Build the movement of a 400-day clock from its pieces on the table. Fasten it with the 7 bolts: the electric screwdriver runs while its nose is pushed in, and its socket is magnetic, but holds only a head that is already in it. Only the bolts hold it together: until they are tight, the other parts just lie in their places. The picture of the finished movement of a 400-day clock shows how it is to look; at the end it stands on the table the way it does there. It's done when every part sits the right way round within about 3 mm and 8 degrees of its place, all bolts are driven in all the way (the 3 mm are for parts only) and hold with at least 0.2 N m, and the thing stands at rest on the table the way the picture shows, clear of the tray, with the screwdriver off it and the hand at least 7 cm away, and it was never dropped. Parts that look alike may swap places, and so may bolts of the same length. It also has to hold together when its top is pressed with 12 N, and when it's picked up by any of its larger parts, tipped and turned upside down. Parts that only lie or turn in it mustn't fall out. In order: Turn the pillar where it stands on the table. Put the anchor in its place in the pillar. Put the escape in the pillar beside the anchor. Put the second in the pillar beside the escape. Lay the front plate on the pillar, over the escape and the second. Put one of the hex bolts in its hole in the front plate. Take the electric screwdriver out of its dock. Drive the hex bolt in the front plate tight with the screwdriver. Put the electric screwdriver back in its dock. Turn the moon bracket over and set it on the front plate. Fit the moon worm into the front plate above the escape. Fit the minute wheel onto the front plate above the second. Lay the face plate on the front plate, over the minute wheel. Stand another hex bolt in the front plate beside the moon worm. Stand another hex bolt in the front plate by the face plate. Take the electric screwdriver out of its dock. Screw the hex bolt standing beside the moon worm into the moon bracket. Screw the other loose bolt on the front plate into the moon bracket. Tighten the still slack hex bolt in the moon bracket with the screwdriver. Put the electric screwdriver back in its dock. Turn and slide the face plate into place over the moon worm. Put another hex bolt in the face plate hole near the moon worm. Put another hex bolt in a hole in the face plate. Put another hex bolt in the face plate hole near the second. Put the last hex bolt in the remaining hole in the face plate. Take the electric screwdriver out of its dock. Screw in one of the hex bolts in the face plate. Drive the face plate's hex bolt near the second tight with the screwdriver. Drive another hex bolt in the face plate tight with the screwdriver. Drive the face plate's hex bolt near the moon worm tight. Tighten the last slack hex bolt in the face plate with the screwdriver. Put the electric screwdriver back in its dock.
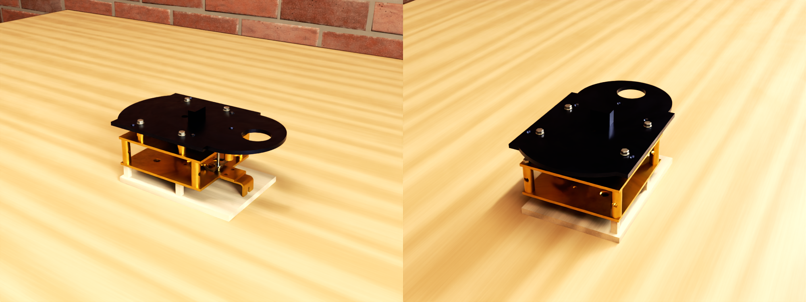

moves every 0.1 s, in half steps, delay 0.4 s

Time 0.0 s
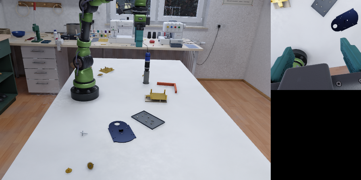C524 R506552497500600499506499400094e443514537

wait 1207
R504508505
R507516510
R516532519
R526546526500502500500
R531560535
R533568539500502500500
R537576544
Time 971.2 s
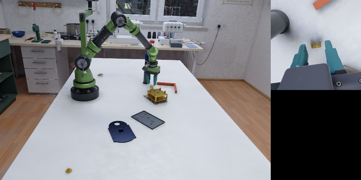C524 R534639585505600508589499455036e480531552

hold
hold
R500498500500500500497
hold
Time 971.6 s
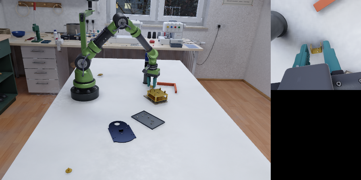C524 R535642585505600508590499456030e482533552

R500500500500500500497
hold
R500500500500500500497
hold
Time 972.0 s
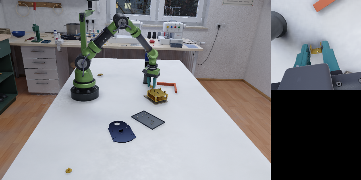C524 R535642585505600508590499456027e482533552

R500500500500500500497
hold
hold
hold
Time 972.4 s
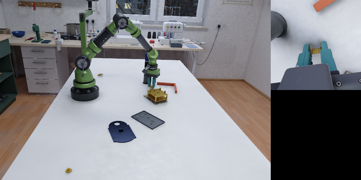C524 R535642585505600508590499456021e482533552

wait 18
R500498500
R500486500
R500472500
R503480500
R501498498
R500506500
R500504500
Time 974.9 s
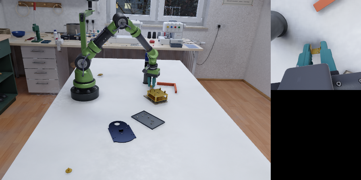C524 R535640585505600508590499456020e480531552

R500500500501500498500
hold
R500500500
hold
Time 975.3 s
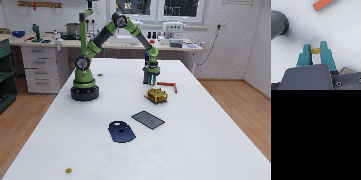C524 R535639585505600508590499456020e481531552

hold
hold
hold
hold
hold
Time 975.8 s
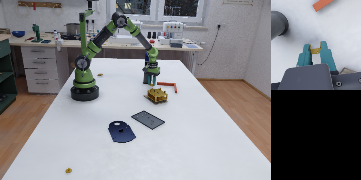C524 R535639585506599509590499456020e480531552

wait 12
R500504500
R500512500
R500516500500500503500
R500516500
R500510500
hold
hold
hold
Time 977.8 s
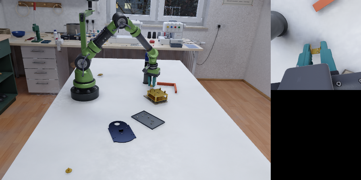C524 R535641585505599509590499456020e482532552

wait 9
R500502500500500500510
hold
hold
hold
hold
hold
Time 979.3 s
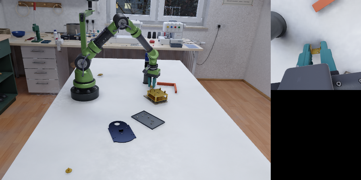C524 R535642585505599509590500456020e482533552

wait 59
R500500500500500500503
hold
R500500500500500500497
hold
hold
R500500500500500500497
R500500500500500500497
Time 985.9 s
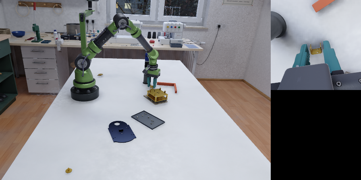C524 R535642585505599509590500456030e482533552

hold
R500500500500500500497
hold
R500500500500500500497
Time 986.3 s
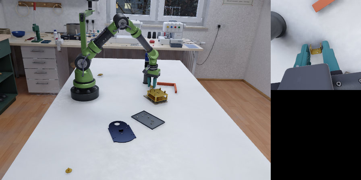C524 R535642585505599509590500456027e482533552

hold
R500500500500500500497
R500500500500500500497
hold
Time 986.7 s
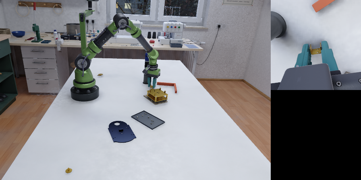C524 R535642585505599509590500456027e482533552

hold
R500500500500500500507
hold
R500500500500500500507
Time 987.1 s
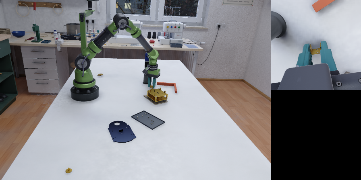C524 R535642585505599509590500456022e482533552

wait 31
R500498500
R499494502
R499484502
R497474500
R487462498500494500500
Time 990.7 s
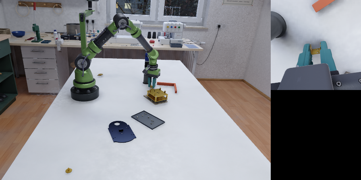C524 R535642585505600509590500456020e482533552

R464452496500484500500
R442456495500472500500
R421472492499464502500
R413490491499460502500
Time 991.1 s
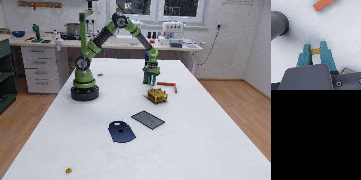C524 R534637585505599509590500457020e479530551

R411506490499458502500
R423520491500462500500
R441534492500472500500
R462538495499480502500
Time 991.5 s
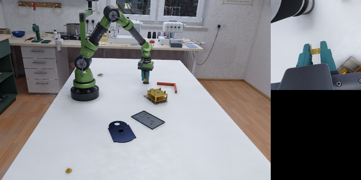C524 R518630584503600510598499481020e467522548

R477530498500488503500
R486516499500494500500
hold
hold
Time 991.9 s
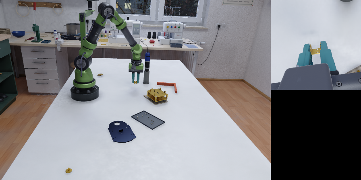C524 R505636582500600509600500504020e464520547

hold
hold
hold
hold
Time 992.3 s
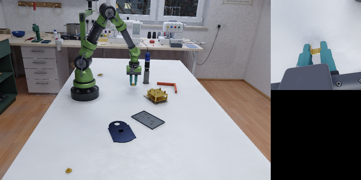C524 R503638582500600509600500506020e465521547

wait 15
R500502500
R502508501
R502514501502500501500
R502516501
R502516501
R502510501501500498500
hold
hold
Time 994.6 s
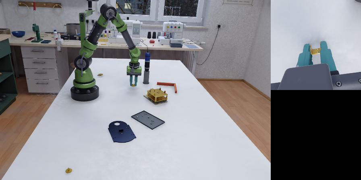C524 R503640582499599510600500506020e467522547

hold
hold
hold
hold
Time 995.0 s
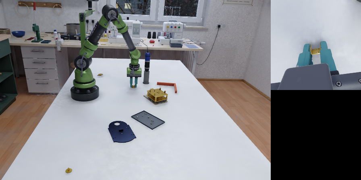C524 R504642582500599511600499506020e468522547

hold
hold
hold
hold
hold
hold
R500500500500500500515
R500500500500500500510
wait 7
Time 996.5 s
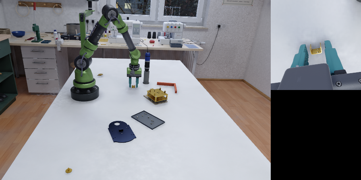C524 R504642582500599511600499506030e468522547

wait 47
R500498500
R500494500500500500504
R498486499
R500480497500500500505
R500470500494500501500
R500460503488500499503
R500462507473500500500
